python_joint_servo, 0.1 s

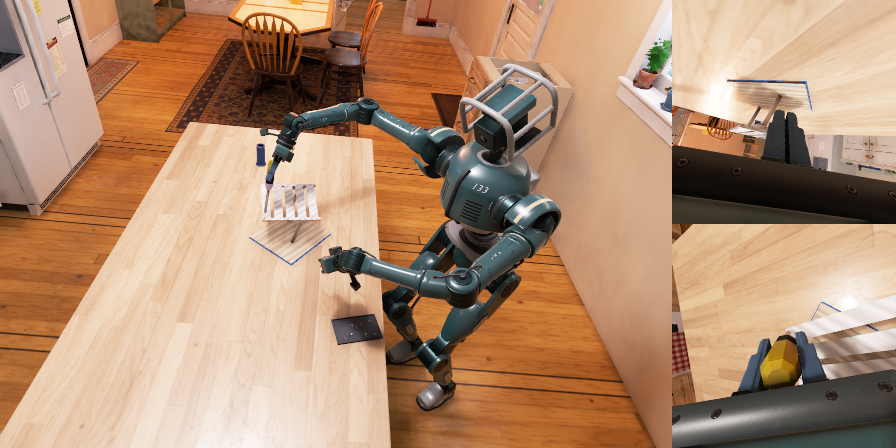R joints 108 69 -107 76 -74 57 -147, 589 -453 273, 54 21 -82, -36 -82 -45, 28. L joints 79 14 -93 70 -62 44 -52, 528 -107 147, 0 -75 -67, 100 0 -1, 2. Torso joints 384. Base. Camera 1072 779 1180, -41 -65 -64, -88 47 9
right.servo_j([1.884, 1.197, -1.869, 1.330, -1.292, 0.997, -2.557])
right.gripper.move(0.028)
left.servo_j([1.370, 0.242, -1.625, 1.216, -1.080, 0.765, -0.903])
left.gripper.move(0.002)
torso.move(0.384)
base.move(0.000, 0.000, 0.000)

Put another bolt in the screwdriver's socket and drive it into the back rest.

right.servo_j([1.987, 1.188, -1.953, 1.337, -1.296, 1.017, -2.485])
right.gripper.move(0.015)
left.servo_j([1.382, 0.246, -1.624, 1.225, -1.078, 0.770, -0.892])
left.gripper.move(0.000)
torso.move(0.378)
